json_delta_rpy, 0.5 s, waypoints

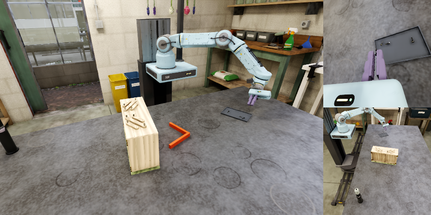R 691 218 77, 39 -74 -55, -91 -38 -13, 6. Base. Camera 1268 -565 521, -81 35 -48, 41 91 -2

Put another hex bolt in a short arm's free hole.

{"arm": {"position": {"x": 0.0, "y": -0.3, "z": 0.8}, "grip": 0.00}, "base": {"forward": -1.1, "left": -36.0, "turn_left": 0.0}}
